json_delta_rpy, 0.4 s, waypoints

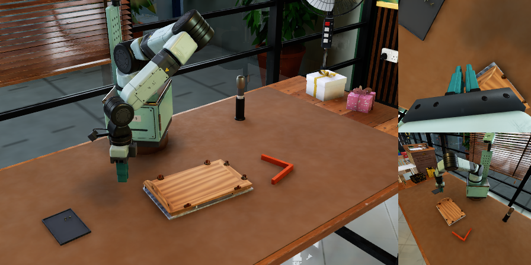R 54 -436 117, -4 -1 -100, -11 99 0, 11. Camera 485 -1601 875, -14 88 -45, 99 15 -2

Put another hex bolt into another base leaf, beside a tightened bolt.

{"arm": {"position": {"x": -44.1, "y": -24.7, "z": -3.9}, "rotation": {"roll": 0.3, "pitch": -0.8, "yaw": -27.9}}}
